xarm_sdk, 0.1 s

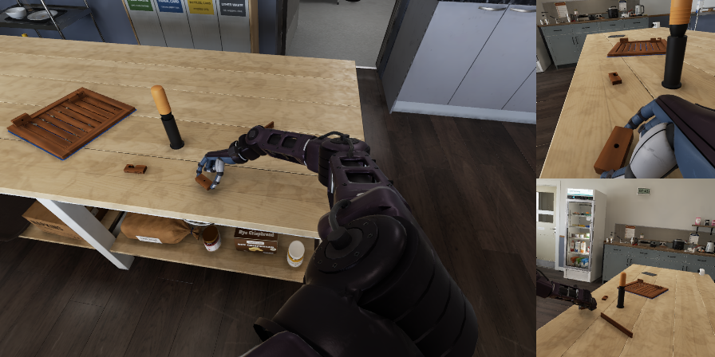R 539 -316 791, 2 70 -71, 100 -3 -1, 33, tips 13 8 105, 12 69 105, 5 38 53, -8 36 47, -18 35 42. Base. Head -51 50. Camera 100 -63 1365, 41 -50 -77, -77 -63 0
arm.set_servo_cartesian([539.4, -316.2, 791.1, -179.6, -44.4, 87.8])
arm.set_gripper_position(350)
arm.move_thumb(12.6, 7.7, 104.5)
arm.move_index(12.3, 69.4, 105.3)
arm.move_middle(5.2, 37.6, 52.8)
arm.move_ring(-8.1, 35.6, 47.4)
arm.move_little(-18.1, 35.2, 42.5)
base.move(0.0, 0.0, 0.0)
head.move(-50.7, 50.0)

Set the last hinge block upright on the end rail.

arm.set_servo_cartesian([539.3, -316.4, 815.4, -179.5, -44.4, 87.7])
arm.set_gripper_position(187)
arm.move_thumb(12.9, 23.7, 102.4)
arm.move_index(13.7, 53.7, 103.4)
arm.move_middle(5.2, 37.6, 52.7)
arm.move_ring(-8.2, 35.0, 48.1)
arm.move_little(-17.6, 34.4, 43.1)
base.move(-0.1, 0.0, 0.0)
